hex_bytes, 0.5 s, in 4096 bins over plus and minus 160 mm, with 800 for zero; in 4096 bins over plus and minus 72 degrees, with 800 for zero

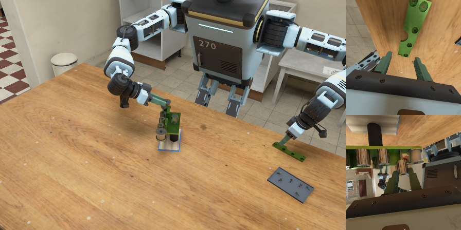R -31 696 991, 83 52 20, -28 8 96, 26. L 509 808 885, -24 94 24, -70 1 -72, 56. Base. Camera 861, 2 61 79, 100 -3 0

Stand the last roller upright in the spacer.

8177FC8307EF84180FFF88008008008008008007DA800800800
